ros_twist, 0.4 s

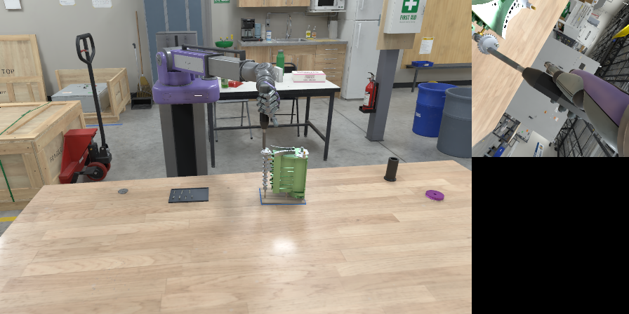R 814 316 342, 64 -70 -30, 71 70 -11, 0, tips 65 96 79, 21 42 87, 5 33 80, -11 29 74, -28 36 70. Base. Camera 1829 171 659, -91 7 -42, 8 100 -1

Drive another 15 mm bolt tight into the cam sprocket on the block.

twist: {linear: {x: -0.001, y: 0.000, z: -0.008}, angular: {x: 0.00, y: 0.00, z: 0.00}}
gripper: {position: 0.000}
thumb: {thumb_x: 0.000, thumb_y: 0.000, thumb_z: 0.000}
index: {index_x: 0.000, index_y: 0.000, index_z: 0.000}
middle: {middle_x: 0.000, middle_y: 0.000, middle_z: 0.000}
ring: {ring_x: 0.000, ring_y: 0.000, ring_z: 0.000}
little: {little_x: 0.000, little_y: 0.000, little_z: 0.000}
cmd_vel: {linear: {x: 0.000, y: 0.000}, angular: {z: 0.000}}
